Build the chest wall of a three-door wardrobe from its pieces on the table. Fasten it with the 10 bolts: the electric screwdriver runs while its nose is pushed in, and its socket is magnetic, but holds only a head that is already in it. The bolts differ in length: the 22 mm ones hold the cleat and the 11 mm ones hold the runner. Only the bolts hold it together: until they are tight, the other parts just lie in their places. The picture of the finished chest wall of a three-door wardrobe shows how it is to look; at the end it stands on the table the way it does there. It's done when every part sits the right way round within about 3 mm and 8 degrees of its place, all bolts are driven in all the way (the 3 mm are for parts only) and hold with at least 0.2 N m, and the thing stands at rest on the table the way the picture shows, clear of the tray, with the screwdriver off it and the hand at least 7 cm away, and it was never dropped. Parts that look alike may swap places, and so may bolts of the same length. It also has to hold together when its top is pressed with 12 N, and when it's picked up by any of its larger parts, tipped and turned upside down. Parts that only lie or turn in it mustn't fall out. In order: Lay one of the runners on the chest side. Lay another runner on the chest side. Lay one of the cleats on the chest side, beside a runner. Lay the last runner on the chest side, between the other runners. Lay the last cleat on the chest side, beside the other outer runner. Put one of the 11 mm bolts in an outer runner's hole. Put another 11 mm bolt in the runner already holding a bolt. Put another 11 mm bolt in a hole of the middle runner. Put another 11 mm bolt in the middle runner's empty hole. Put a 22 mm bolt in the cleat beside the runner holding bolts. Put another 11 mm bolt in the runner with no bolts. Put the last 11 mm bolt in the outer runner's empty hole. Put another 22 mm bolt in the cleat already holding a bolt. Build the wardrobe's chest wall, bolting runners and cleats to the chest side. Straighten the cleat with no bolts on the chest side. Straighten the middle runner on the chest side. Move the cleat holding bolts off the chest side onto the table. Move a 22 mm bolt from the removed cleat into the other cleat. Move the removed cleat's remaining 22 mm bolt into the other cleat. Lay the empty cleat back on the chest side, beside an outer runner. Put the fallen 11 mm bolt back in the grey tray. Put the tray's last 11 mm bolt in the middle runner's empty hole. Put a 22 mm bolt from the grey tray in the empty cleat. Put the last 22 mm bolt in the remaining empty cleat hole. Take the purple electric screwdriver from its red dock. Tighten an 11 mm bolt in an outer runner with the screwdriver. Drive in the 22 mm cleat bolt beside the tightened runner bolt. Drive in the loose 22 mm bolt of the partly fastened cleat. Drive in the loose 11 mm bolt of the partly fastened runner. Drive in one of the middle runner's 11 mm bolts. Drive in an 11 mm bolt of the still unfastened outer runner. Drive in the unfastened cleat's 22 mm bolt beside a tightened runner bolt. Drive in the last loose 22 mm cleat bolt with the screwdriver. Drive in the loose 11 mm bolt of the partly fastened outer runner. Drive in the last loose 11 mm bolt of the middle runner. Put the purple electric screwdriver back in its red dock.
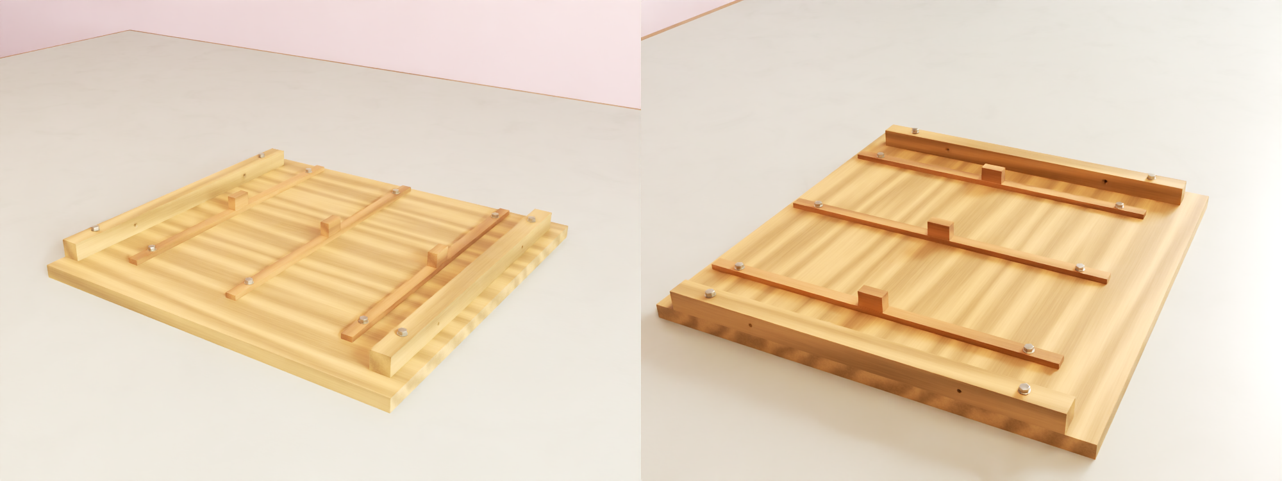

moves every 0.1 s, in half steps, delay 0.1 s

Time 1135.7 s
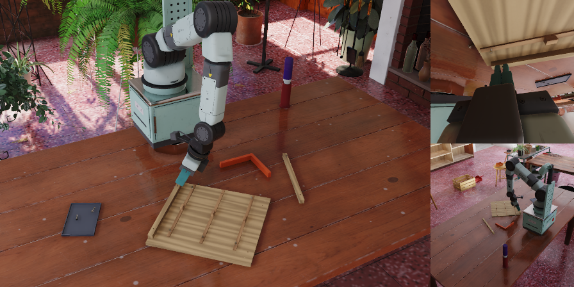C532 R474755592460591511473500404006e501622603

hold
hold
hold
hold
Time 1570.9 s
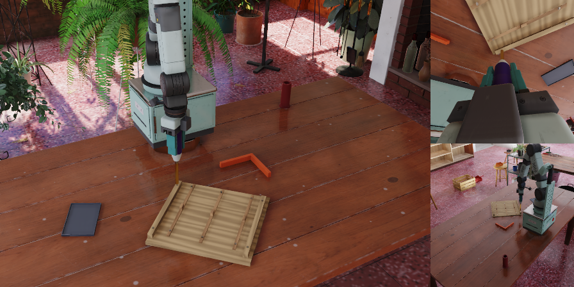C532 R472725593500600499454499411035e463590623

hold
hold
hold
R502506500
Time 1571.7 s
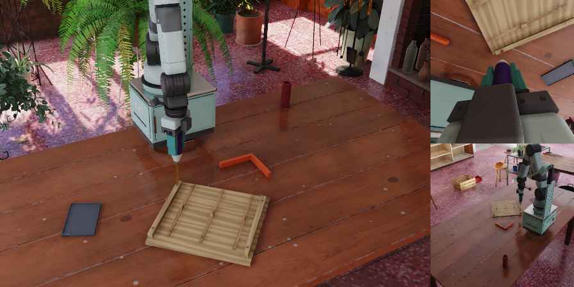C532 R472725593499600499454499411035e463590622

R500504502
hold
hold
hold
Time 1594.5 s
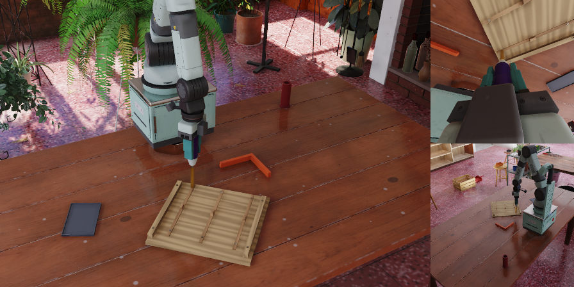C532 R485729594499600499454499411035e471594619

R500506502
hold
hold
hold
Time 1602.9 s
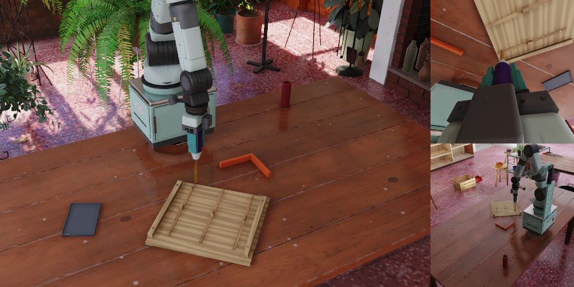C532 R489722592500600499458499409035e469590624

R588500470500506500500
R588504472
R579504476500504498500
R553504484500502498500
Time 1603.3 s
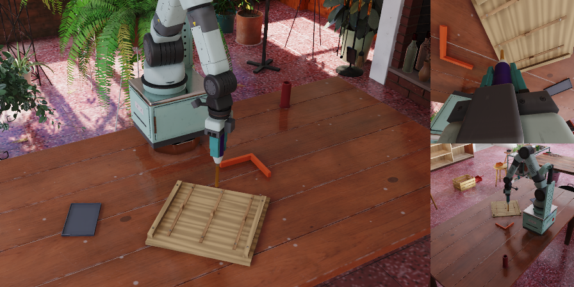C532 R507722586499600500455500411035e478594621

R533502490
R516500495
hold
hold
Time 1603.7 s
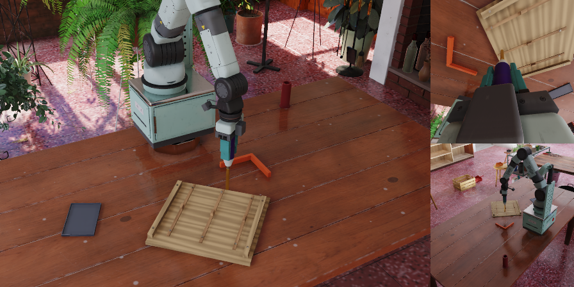C532 R513723584500600500454500411035e482597619

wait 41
R494500502
R485504509
R481508511
R481510511
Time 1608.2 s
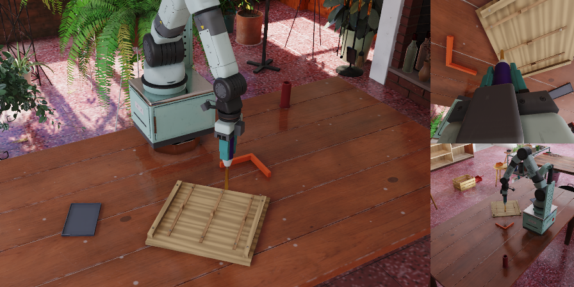C532 R512723585500600500454500411035e482596619

R486508507
R492504505
R498500500
hold
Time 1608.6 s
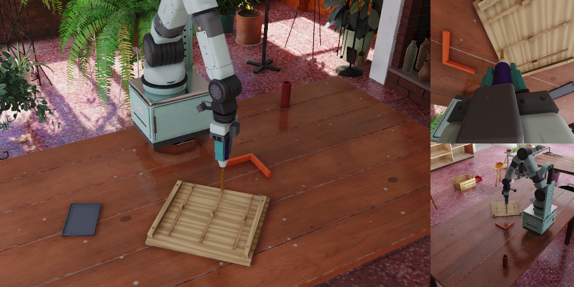C532 R509725587500600500454500411035e481596619

hold
R500498500
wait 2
R500500500
R500504502
R500506502
R500508500
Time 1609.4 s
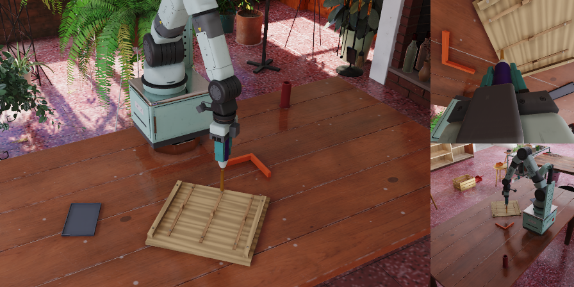C532 R509726587500600500454500411035e481597618

R500508500
R500508500
R500508500
hold
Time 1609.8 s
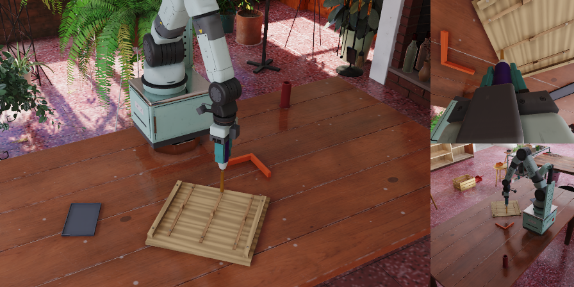C532 R509728587500600500454500411035e482598617

hold
hold
R500506502
hold
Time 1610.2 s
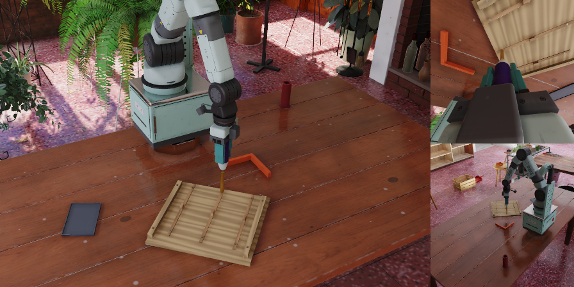C532 R509728587500600500454500411035e482598617

hold
R500506500
hold
hold
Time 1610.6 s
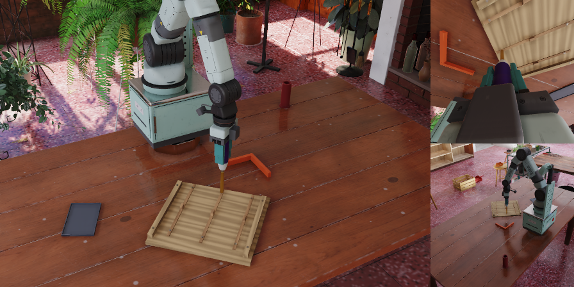C532 R509729587500600500454500411035e483598617

hold
R500506500
hold
hold
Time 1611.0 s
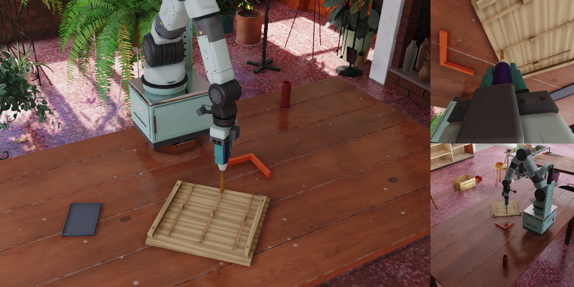C532 R509729587500600500454500411035e483598617

hold
hold
hold
hold
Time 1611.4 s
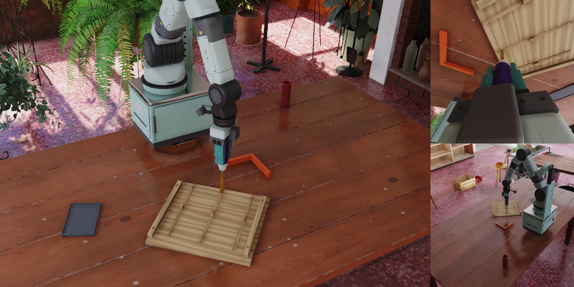C532 R509729587500600500454500411035e483598616

hold
hold
hold
R500506502
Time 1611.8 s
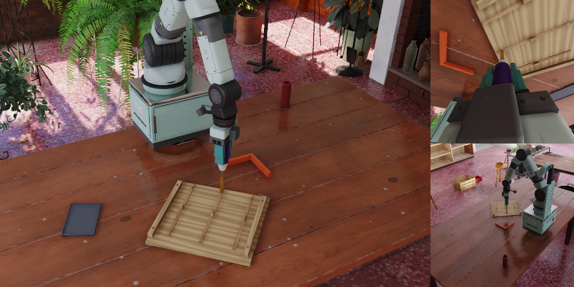C532 R509729587500600500454500411035e483598616

hold
R500506500
R500506500
hold
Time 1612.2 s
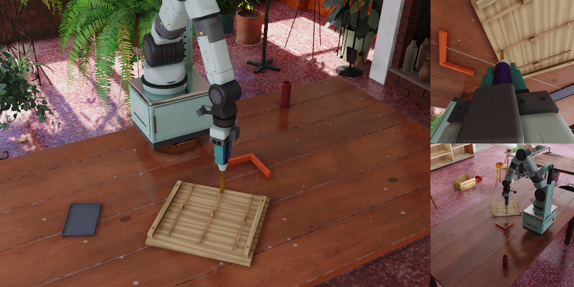C532 R509729587500600500454500411035e483599616

hold
R500506500
hold
hold
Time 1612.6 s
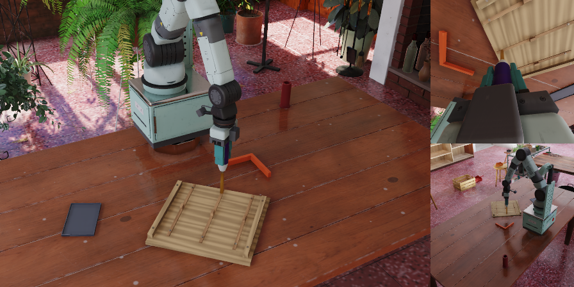C532 R509729587500600500454500411035e483599616

R500506502
hold
hold
R500506500
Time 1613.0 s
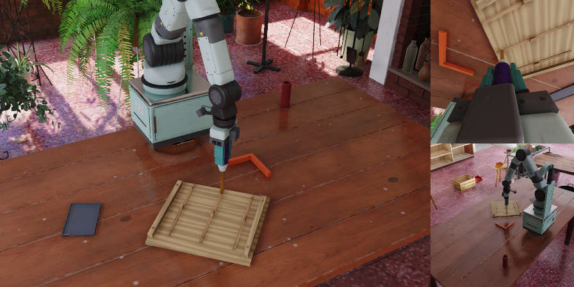C532 R509730587500600500454500411035e483599616

hold
hold
R500506502
hold
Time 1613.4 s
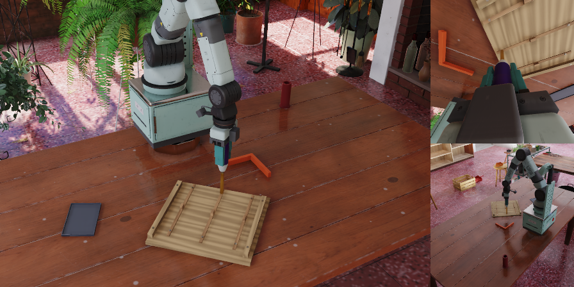C532 R509730587500600500455500411035e483599616

hold
R500506500
hold
hold
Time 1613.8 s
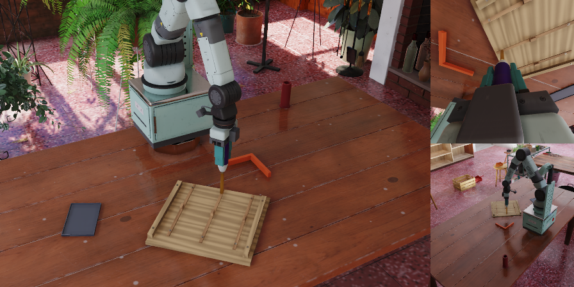C532 R509730587500600500454500411035e483599616

hold
R500508502
hold
hold
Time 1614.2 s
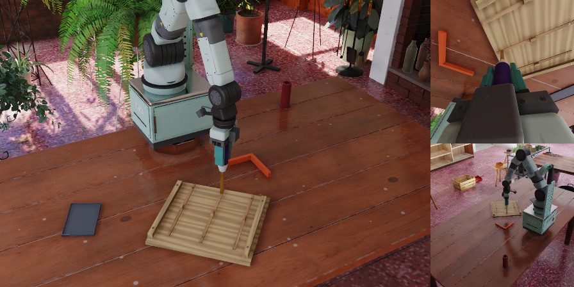C532 R509730587500600500454500411035e483599616

R500506500
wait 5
R500504502
R502498502
R502494502
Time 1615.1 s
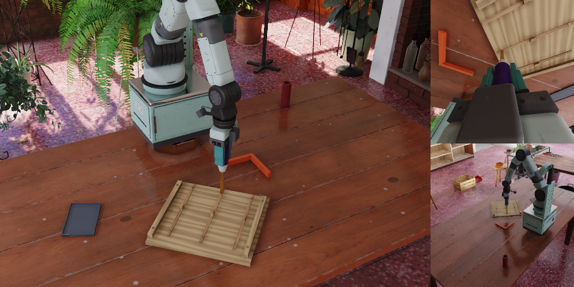C532 R509730587500600500454500411035e483599616

R502496502
hold
hold
hold
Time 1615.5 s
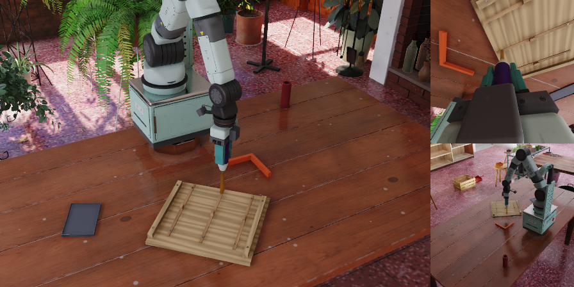C532 R509729587499600499454499411035e483598617

hold
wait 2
R500502500
R500506500
R500510502
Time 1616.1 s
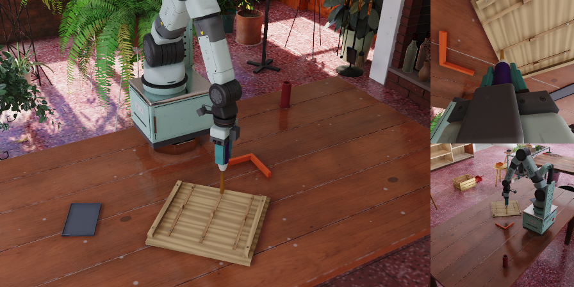C532 R509729587500600500454499411035e483598617

hold
hold
hold
hold
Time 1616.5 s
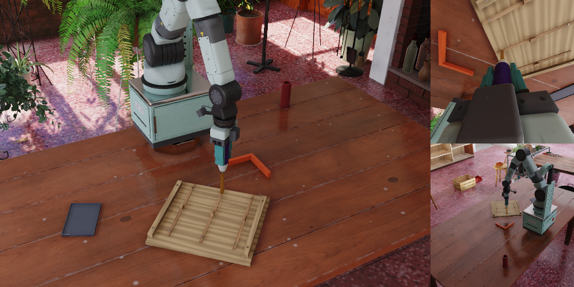C532 R509730587500600499454499411035e484599616

hold
R502506500
hold
R500506502
R500506502
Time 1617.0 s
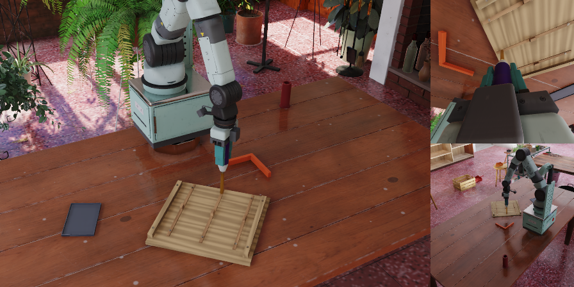C532 R509730587499600500454499411035e484599616

hold
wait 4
R500500500
R500496500
hold
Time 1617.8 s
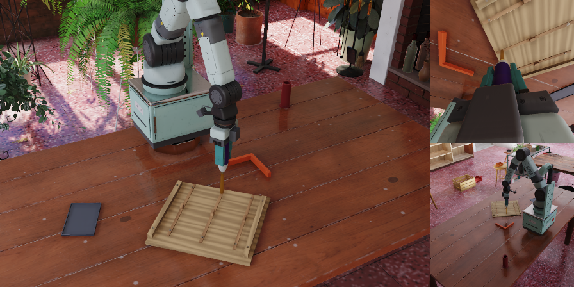C532 R509729587499600500454499411035e484599616

R500500500500496500500
hold
R500502500500496500500
hold
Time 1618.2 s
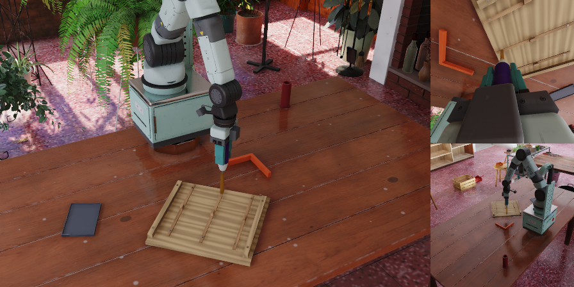C532 R509729587500600500456499410035e483598617

R500502500500498500500
hold
hold
hold
hold
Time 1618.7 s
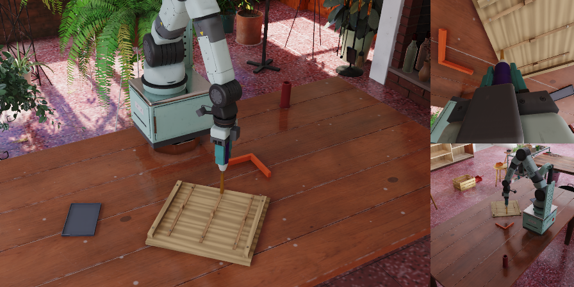C532 R509729587499600500457499410035e483599616

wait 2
R500490500500498500500
R498472500500496500500
R498466500
R500480500
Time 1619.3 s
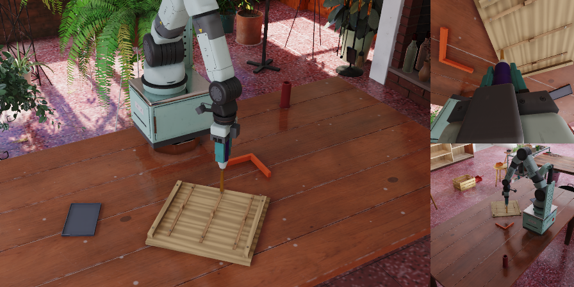C532 R508726587499600500458499409035e482597618

hold
hold
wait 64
R500492500
R502480504
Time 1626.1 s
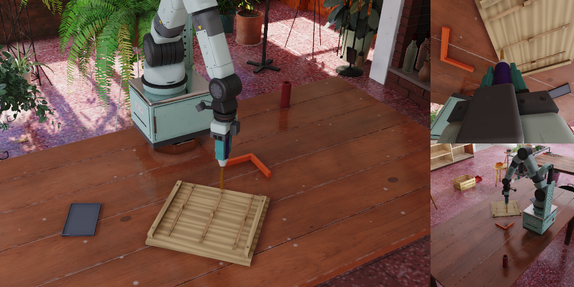C532 R509725587499600500458499409035e481596619

R509466515
R524454534500504500500
R542452553500508500500
R561460566500510500500
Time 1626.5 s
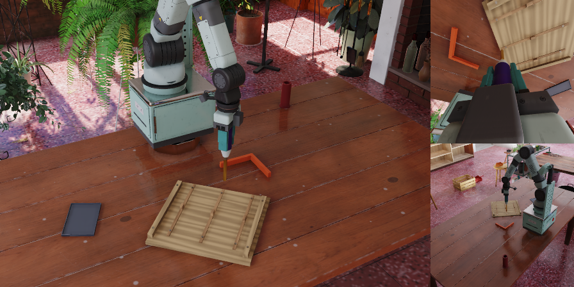C532 R512717592499600499457499410035e480592625

R571468575500512500500
R580472581500512500500
R576472583500512500500
R570470585502512498500
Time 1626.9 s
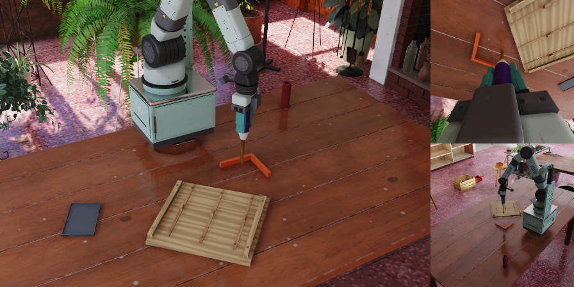C532 R527711608499600499449499414035e485588636

R562470590502514498500
R557474592500512500500
R553476597500512500500
R549478601500512500500
